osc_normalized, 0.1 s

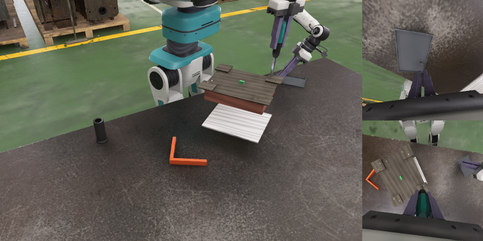R 531 -70 330, -3 -3 -100, 29 96 -3, 27. L 434 242 44, -40 -31 -86, 60 -80 1, 8. Base. Camera 1045 -1125 802, -56 58 -59, 72 69 0

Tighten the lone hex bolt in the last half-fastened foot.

[0.001, -0.003, -0.002, 0.010, 0.010, 0.298, 1.00, 0.000, 0.000, 0.000, 0.000, 0.000, 0.000, 0.86, 0.000, 0.000, 0.000]
